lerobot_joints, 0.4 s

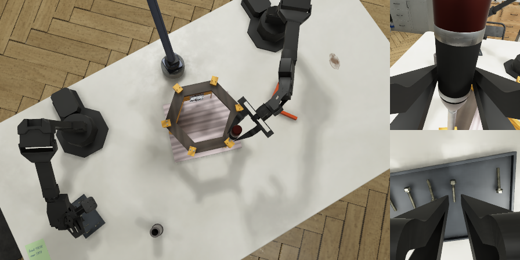R joints -27 9 118 0 53 -121, 365 -628 29, -1 1 -100, -100 -5 1, 12. L joints 39 13 78 67 45 106, 418 11 347, 14 -95 -28, -99 -14 0, 30. Camera 515 -192 1414, -16 10 -98, 50 87 0
{"right_j1.pos": -27.5, "right_j2.pos": 9.2, "right_j3.pos": 118.2, "right_j4.pos": 0.2, "right_j5.pos": 53.2, "right_j6.pos": -120.7, "right_grip.pos": 18, "left_j1.pos": 38.8, "left_j2.pos": 12.8, "left_j3.pos": 77.8, "left_j4.pos": 67.1, "left_j5.pos": 45.3, "left_j6.pos": 106.0, "left_grip.pos": 45}

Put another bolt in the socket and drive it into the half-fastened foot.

{"right_j1.pos": -27.8, "right_j2.pos": 10.6, "right_j3.pos": 118.4, "right_j4.pos": 0.2, "right_j5.pos": 51.4, "right_j6.pos": -121.1, "right_grip.pos": 18, "left_j1.pos": 38.5, "left_j2.pos": 12.1, "left_j3.pos": 78.9, "left_j4.pos": 67.5, "left_j5.pos": 45.3, "left_j6.pos": 105.4, "left_grip.pos": 38}
